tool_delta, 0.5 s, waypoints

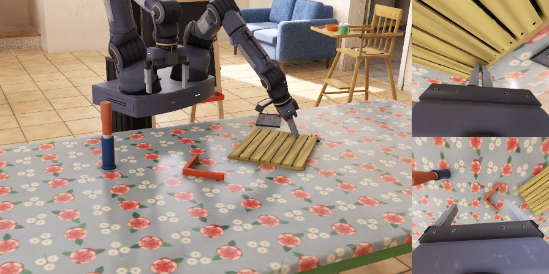R -109 424 1537, 0 100 0, 87 0 49, 110. L 340 654 1802, 43 90 10, -16 -3 99, 6. Base. Camera 1446, 1 36 93, 100 -2 0

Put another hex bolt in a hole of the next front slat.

R500500500500500500501 L500500501500500500494
